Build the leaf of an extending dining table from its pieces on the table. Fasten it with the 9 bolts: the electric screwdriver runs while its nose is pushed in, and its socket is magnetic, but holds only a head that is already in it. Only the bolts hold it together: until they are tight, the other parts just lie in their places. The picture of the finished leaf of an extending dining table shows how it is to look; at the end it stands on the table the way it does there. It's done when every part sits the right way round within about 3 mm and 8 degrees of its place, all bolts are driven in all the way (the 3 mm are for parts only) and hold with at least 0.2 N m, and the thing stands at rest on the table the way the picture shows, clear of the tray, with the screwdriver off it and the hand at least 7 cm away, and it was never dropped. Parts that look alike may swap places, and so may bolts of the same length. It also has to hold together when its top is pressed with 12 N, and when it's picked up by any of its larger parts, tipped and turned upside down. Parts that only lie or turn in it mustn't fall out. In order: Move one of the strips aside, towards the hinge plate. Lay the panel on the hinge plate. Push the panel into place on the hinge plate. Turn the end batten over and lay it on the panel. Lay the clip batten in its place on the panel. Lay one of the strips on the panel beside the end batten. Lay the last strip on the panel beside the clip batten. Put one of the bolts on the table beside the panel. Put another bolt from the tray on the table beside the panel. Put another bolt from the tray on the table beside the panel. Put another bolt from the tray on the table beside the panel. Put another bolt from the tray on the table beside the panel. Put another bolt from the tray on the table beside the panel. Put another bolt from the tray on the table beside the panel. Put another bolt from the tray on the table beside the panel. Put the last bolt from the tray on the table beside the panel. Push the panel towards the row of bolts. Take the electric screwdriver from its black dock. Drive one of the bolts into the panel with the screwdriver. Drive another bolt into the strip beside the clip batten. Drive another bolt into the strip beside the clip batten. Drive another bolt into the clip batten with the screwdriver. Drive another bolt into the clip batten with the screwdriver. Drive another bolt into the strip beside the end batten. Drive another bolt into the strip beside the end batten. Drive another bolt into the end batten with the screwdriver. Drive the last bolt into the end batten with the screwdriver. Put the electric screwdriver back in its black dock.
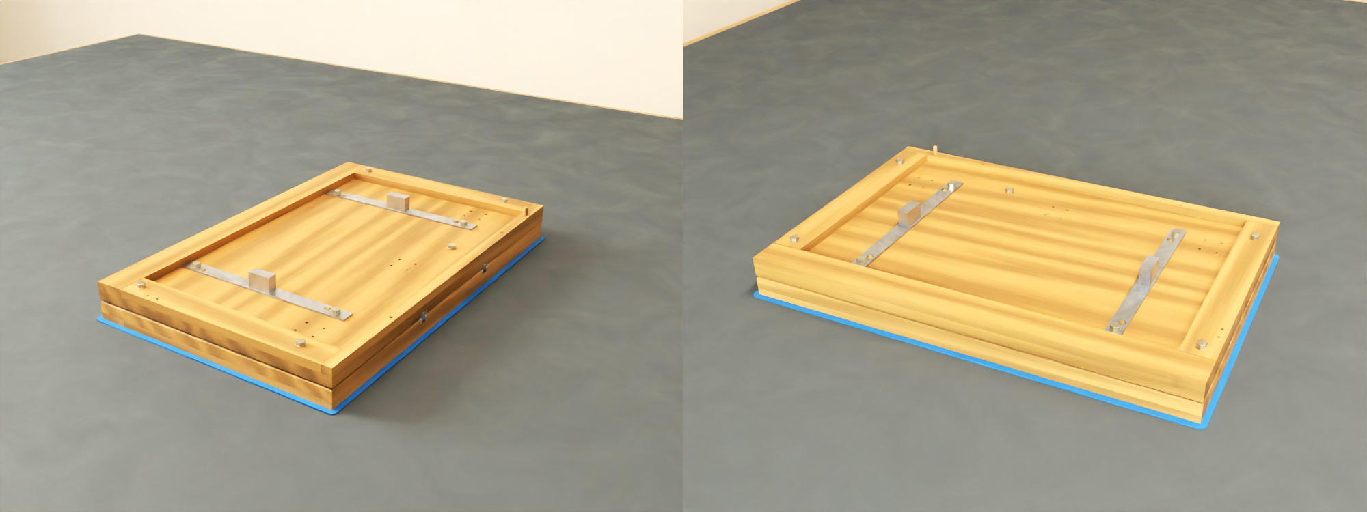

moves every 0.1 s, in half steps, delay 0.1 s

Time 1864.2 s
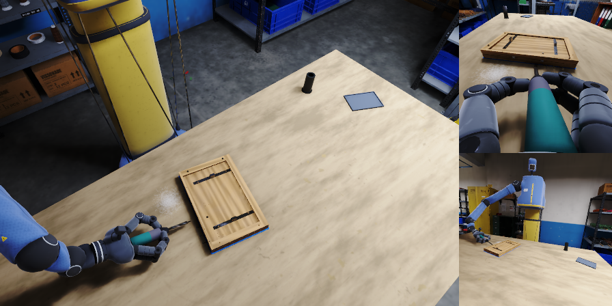C554 R452731340579539548552501414016t500480657i515519659m485519658e322622362

hold
hold
hold
hold
hold
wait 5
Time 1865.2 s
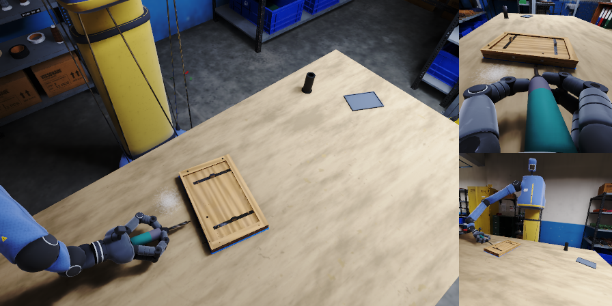C554 R452731340579539548552501414016t500480657i515519659m485519658e322622362

hold
hold
hold
hold
hold
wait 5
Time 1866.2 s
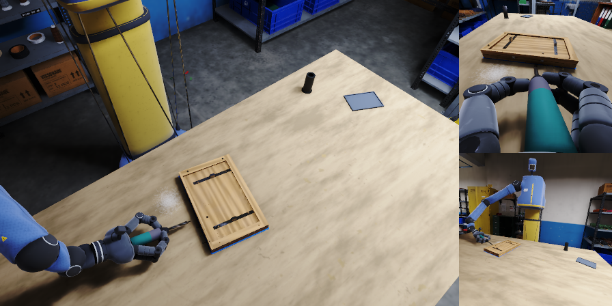C554 R452731340579539548552501414016t500480657i515519659m485519658e322622362

hold
R501492503e507492492
R503486503497498503500
R509470499493490508500
R518456499486480514500
R529446497482470518500
R534444496479466524500e576440440
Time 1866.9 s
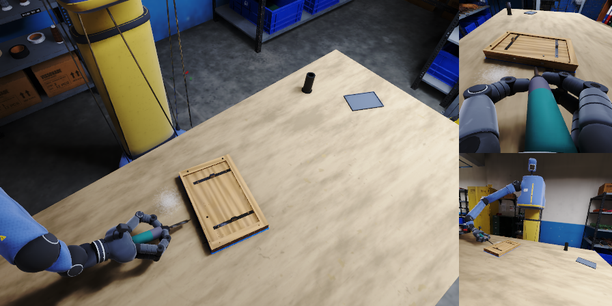C554 R454727339573545551557499418016t500480657i515519659m485519658e324616358

R540442497477464525500
R546442499472462525500
R551444497469458524500
R559444498465456522500
R566446501463454522500
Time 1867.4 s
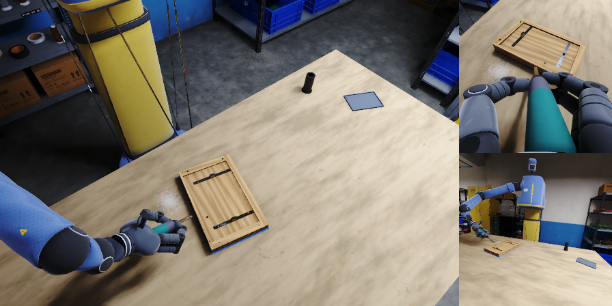C554 R464715338545569557580497440016t500480657i515519659m485519658e343601344

R569452504459452520500
R570460509458452518500e630436477
R569468515458454513500
R565478520458454509500
R557486523457454504500
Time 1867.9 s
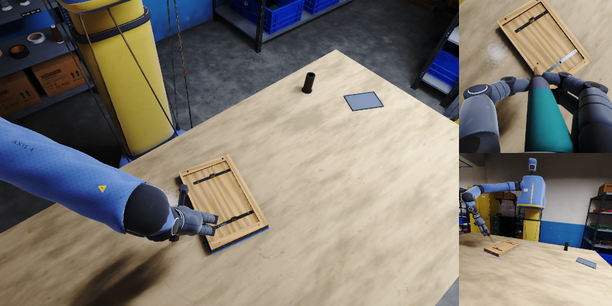C554 R482705339511592538598495482016t500480657i515519659m485519658e378583336

R547492523456454502500
R539498522458458498500e556472501
R531504519462462498500
R520510515473474498500e524504505
R513512512484484498500
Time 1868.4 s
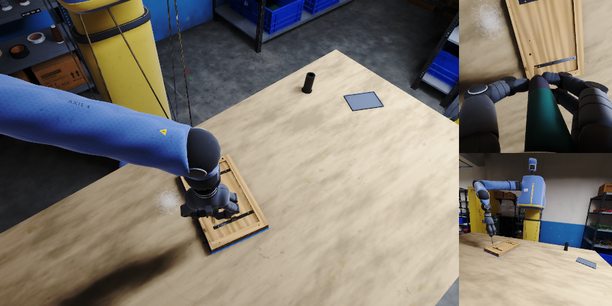C554 R492706343503600506598496520016t500480657i515519659m485519658e390578336

R503510508
R501504503
hold
hold
hold
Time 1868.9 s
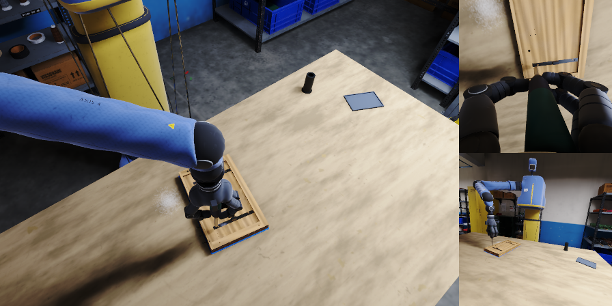C554 R493709343504600502597496525016t500480657i515519659m485519658e391579337

hold
R501496503
hold
hold
hold
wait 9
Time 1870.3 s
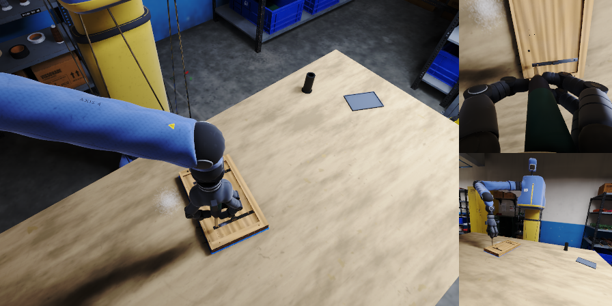C554 R493709343504600502597496525016t500480657i515519659m485519658e391579337

hold
hold
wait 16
R498498506
R497502507
R497504507
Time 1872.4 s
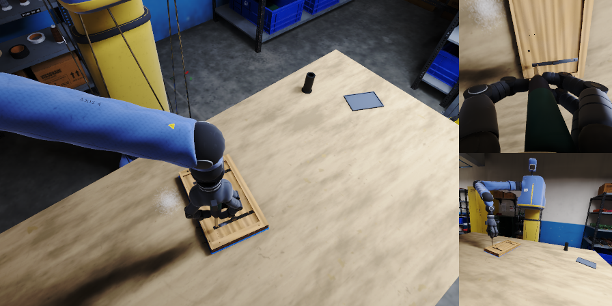C554 R493709343504600502597496525016t500480657i515519659m485519658e391579337

R500504506
R500504504
R501506503
R501506503
R501508503
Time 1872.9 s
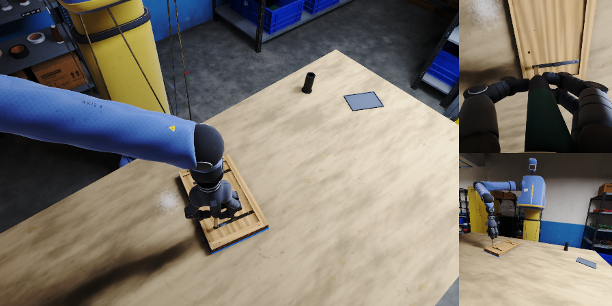C554 R493712344504600502597496525016t500480657i515519659m485519658e391581337

R501508503
R500506504
R499494502i500491496
R499492502
hold
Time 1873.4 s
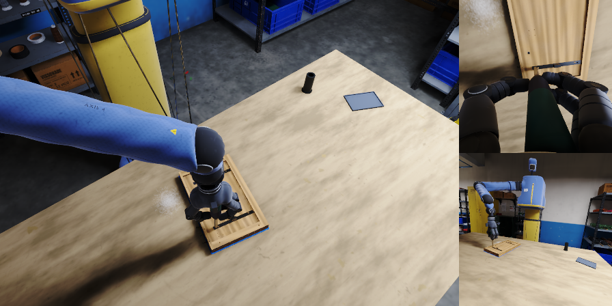C554 R493713344503600502597496525016t500480657i515519659m485519658e392582338

hold
hold
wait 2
R501498503
R501504503
R501506503
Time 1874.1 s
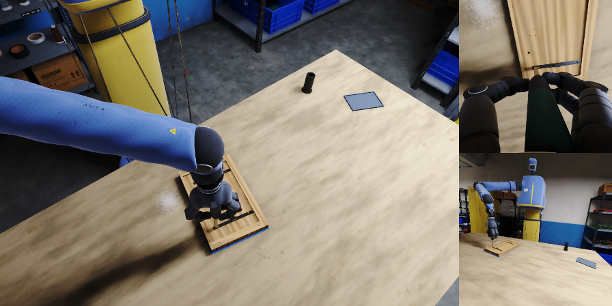C554 R493713344504600502597496525016t500480657i515519659m485519658e391582338

R499508502
hold
Rm500489494
R501504503
hold
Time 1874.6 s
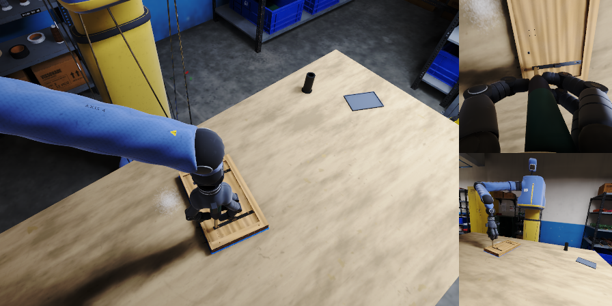C554 R493714344503600502597496525016t500480656i515519659m485519658e392583338

hold
R498506504
hold
hold
hold
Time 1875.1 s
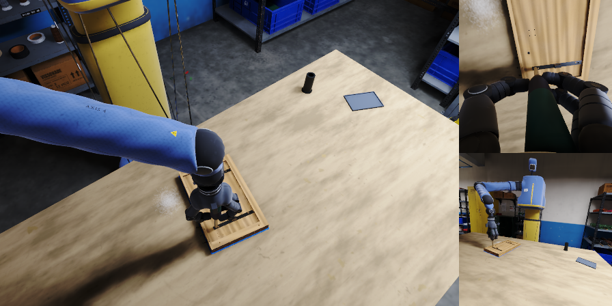C554 R493714344503600502597496525016t500480656i515519659m485519658e392583338

hold
R501506503
hold
hold
hold
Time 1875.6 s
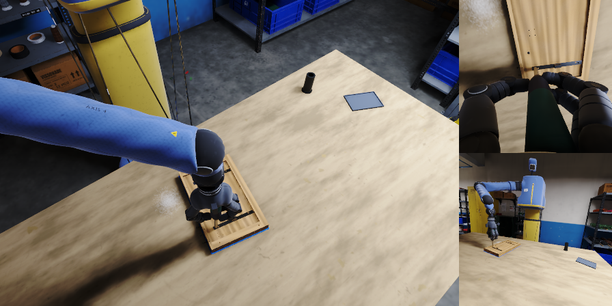C554 R493715344503600502597496525016t500480656i515519659m485519658e392583338

hold
hold
R498506504
hold
hold
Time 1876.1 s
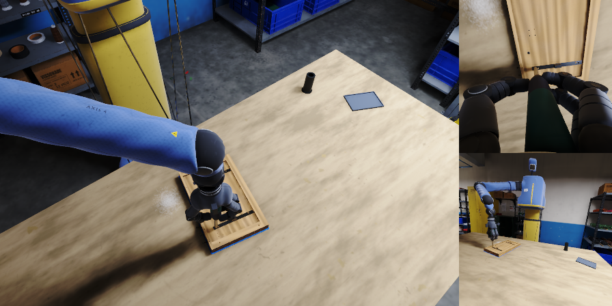C554 R493715344503600502597496525016t500480656i515519659m485519658e392583338

hold
hold
hold
R501506503
hold
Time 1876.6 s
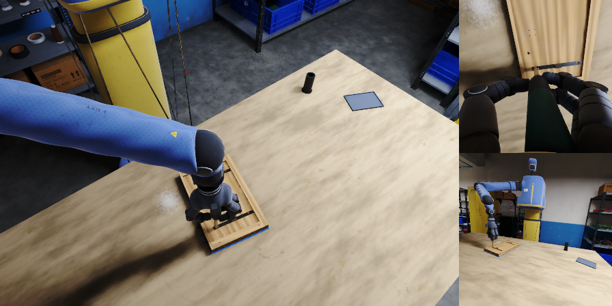C554 R493715344504600502597496525016t500480656i515519659m485519658e392583338

hold
hold
hold
hold
R498506504
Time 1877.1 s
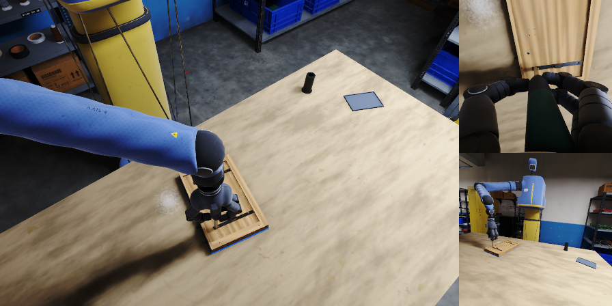C554 R493715344503600502597496525016t500480656i515519659m485519658e392583338

hold
hold
hold
hold
R501506503
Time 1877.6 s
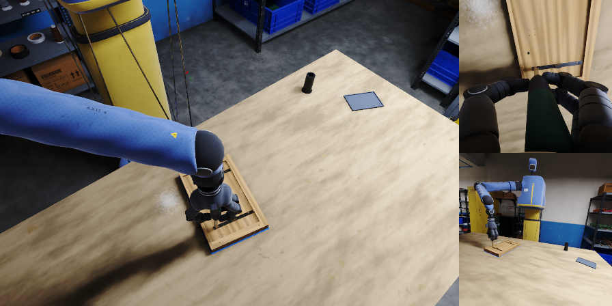C554 R493715344504600502597496525016t500480656i515519659m485519658e392584338

hold
R501506503498500499500
hold
hold
hold
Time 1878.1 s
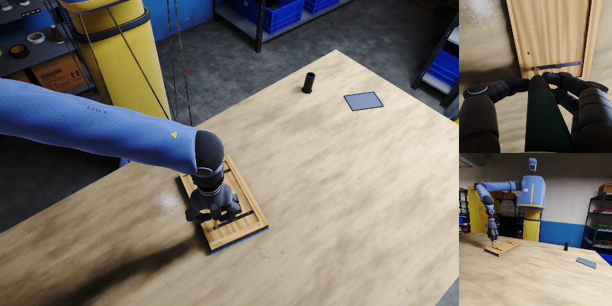C554 R493715344504600502597496525016t500480656i515519659m485519658e392584338

hold
hold
hold
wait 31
R499504502
R499500502
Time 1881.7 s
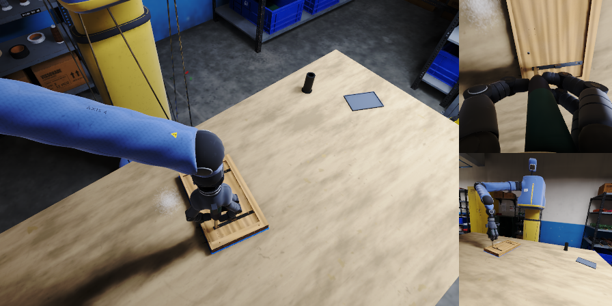C554 R493715344504600502597496525016t500480656i515519659m485519658e392584338

R498494504
R498482504
R497472501502502501500
R493468497506512500500
R486468492513522501500
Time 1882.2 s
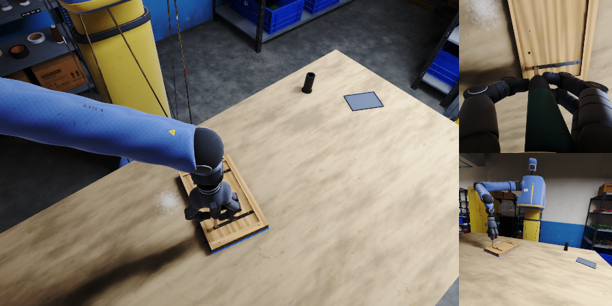C554 R492711344504600503598496522016t500480657i515519659m485519658e390582337

R477474487521532502500
R473478481527540502500
R467484480530546501500
R462490482530548499500
R457496485532546496500e433522501
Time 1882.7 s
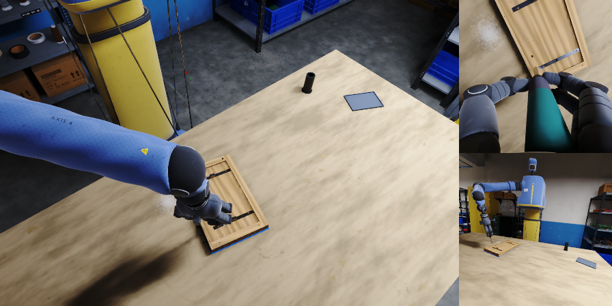C554 R486707340507597522599496489016t500480657i515519659m485519658e382584337

R455498484529546492500
R449504488530546491500
R445508493529546488500
R443512496528546485500
R440514499524548484500
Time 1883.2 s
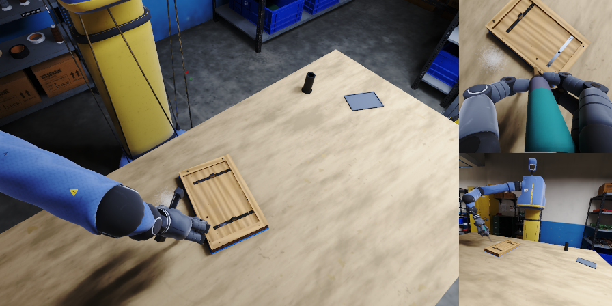C554 R472709336529586541584497445016t500480657i515519659m485519658e352593339

R441518502523548481500
R442520505522546479500e372536543
R449528508521544476500e383530543
R459534511519544475500
R466542519517546474500e405534552
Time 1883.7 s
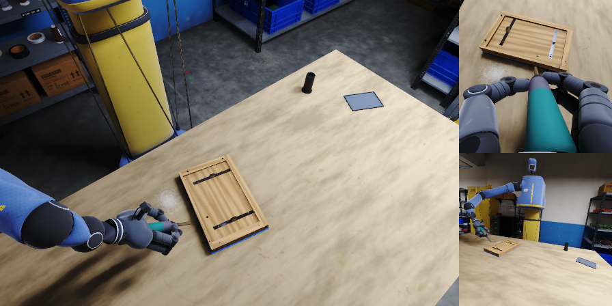C554 R460714337557573539558499418016t500480657i515519659m485519658e326600348

R472546521513546473500e417526550
R476546523511542474500
R481542520508534480500e451542547
R488534513505522487500
R497524507501512492500
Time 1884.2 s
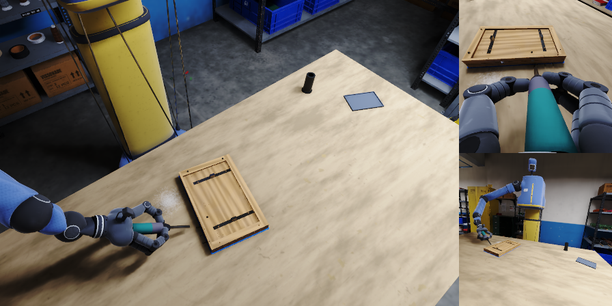C554 R454726340580555522526501403016t500480657i515519659m485519658e306609361

R500516504e498524514
R501508503
hold
R501496503
hold
hold
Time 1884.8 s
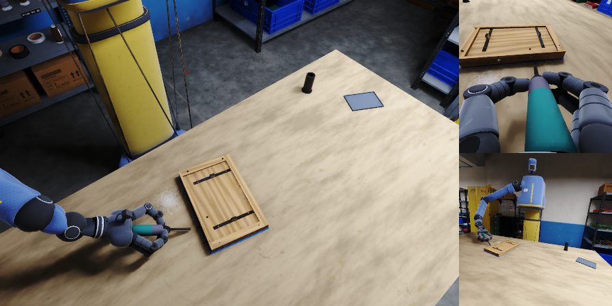C554 R454729340582554520524501403016t500480657i515519659m485519658e305612363

R501496503499500502500
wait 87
Ri500490495
hold
hold
hold
hold
hold
hold
hold
hold
hold
hold
hold
hold
hold
hold
hold
hold
hold
hold
hold
hold
hold
hold
hold
hold
hold
hold
hold
hold
hold
hold
hold
hold
hold
hold
hold
hold
hold
hold
hold
hold
hold
hold
hold
hold
hold
hold
hold
hold
hold
hold
hold
hold
hold
hold
hold
hold
hold
hold
hold
hold
hold
hold
hold
hold
hold
hold
hold
hold
hold
hold
hold
hold
hold
hold
hold
hold
hold
hold
hold
hold
hold
hold
hold
Ri500490496
hold
hold
hold
hold
hold
hold
hold
hold
hold
hold
hold
hold
hold
hold
hold
hold
hold
hold
R503496503497498501500
R507496505496498500500
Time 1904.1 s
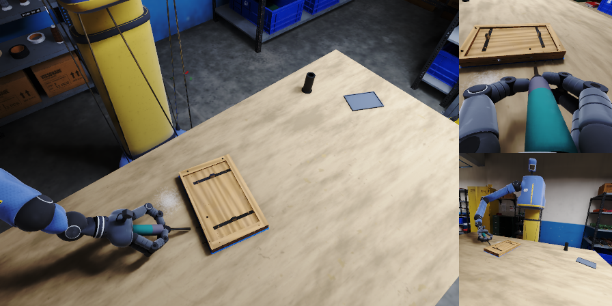C554 R454729340581554520524500403016t500480657i515519659m485519658e306612363

R510496506494498498500
R510496508494498498500
R509494506494498500500
R507496503496498500500
R504500502
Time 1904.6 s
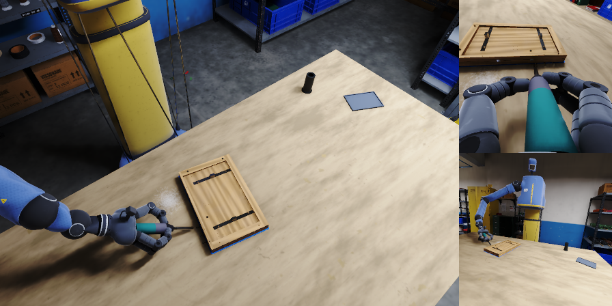C554 R457729341582554520526496403016t500480657i515519659m485519658e307613363

R501502503
R499502502
R499496502
R499492502
hold
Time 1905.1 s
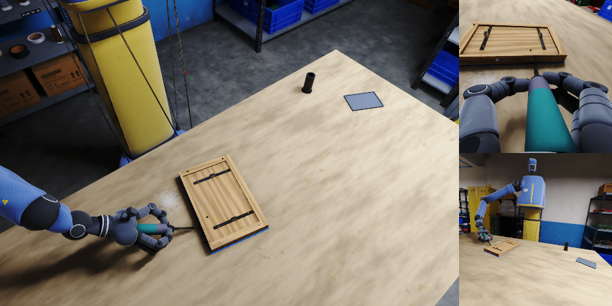C554 R457730341582554520526496404016t500480657i515519659m485519658e307613363

R501494503
hold
hold
hold
hold
hold
hold
hold
hold
hold
hold
hold
hold
hold
hold
hold
hold
hold
hold
hold
hold
hold
hold
hold
hold
hold
hold
hold
hold
hold
hold
hold
hold
Ri500490495
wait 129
R501494503
R505494504
R507494505
